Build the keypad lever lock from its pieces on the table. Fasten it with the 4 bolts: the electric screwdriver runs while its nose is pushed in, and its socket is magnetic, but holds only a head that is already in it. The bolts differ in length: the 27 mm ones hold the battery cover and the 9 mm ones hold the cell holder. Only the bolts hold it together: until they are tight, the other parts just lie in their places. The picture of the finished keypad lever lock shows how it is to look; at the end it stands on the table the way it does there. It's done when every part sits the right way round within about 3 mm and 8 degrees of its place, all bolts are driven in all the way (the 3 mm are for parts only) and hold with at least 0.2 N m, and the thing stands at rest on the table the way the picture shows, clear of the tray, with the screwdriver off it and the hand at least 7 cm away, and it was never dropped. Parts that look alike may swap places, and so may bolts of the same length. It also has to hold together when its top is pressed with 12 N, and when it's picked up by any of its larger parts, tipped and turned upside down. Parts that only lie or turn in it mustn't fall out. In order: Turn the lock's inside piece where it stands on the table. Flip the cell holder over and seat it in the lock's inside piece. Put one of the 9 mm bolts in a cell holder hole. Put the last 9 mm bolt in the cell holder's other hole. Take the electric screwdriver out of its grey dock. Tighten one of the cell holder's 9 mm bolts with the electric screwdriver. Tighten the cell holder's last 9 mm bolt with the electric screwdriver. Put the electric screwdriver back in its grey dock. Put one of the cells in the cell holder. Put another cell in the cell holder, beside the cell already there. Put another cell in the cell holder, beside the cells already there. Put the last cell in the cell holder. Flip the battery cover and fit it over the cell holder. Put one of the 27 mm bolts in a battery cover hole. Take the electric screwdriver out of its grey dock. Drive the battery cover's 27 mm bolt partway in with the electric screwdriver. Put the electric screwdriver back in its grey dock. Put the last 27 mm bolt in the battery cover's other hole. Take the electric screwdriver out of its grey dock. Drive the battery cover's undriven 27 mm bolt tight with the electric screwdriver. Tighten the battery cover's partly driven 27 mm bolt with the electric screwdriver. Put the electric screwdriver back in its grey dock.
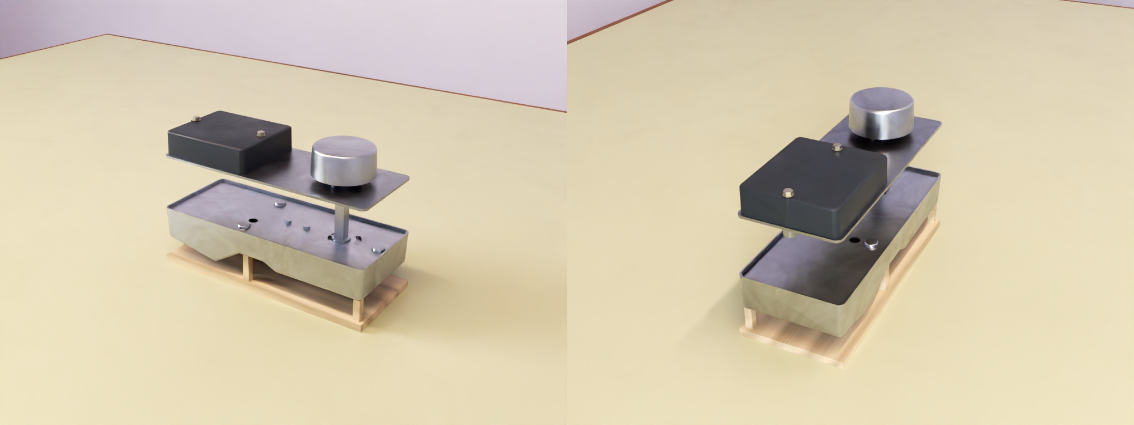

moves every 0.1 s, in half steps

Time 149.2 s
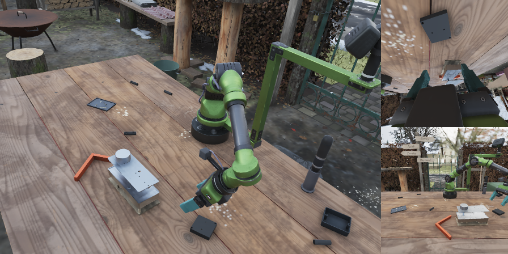C534 R514663399450580532447500415081e535590453

R558542463513490523500e551584453
R546546471512490520500e535584461
R526542482508492514500
R512532492505494509503e506540486
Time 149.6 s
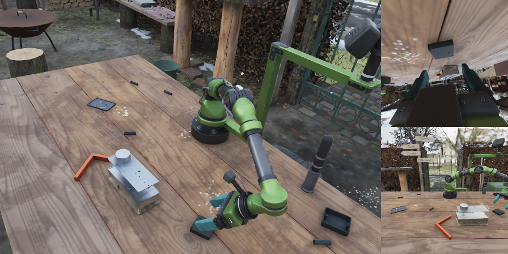C534 R524672393436569534453501412084e545607445

R501518498502498506495
hold
hold
R500500500500500500505
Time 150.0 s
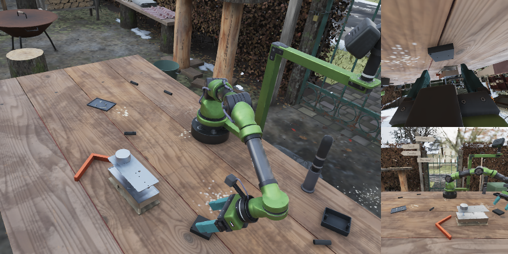C534 R524674393434567534454500411079e544610444

hold
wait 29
R498512499
R498526499500498500500e486516494
R500536500
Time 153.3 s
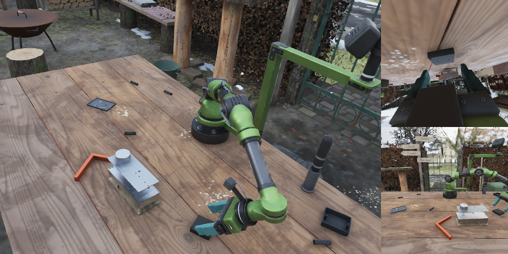C534 R524678392434567534454500411079e543611443

R502538499
R500532500
R500524500
R499516498
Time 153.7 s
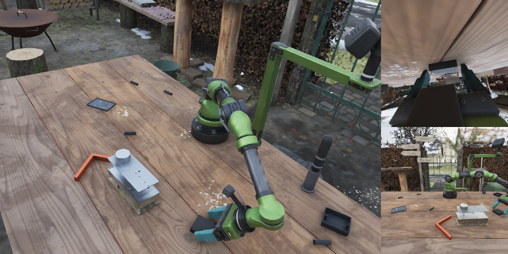C534 R524684392434567534455500411079e543615442

hold
R500500500
hold
hold
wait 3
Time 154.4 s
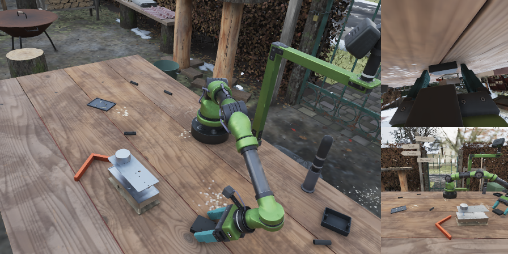C534 R524685392434567534455500411079e543616442

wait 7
R500500500500500500460
R500500500500500500460
R500500500500500500460
R500500500500500500460
R500500500500500500460
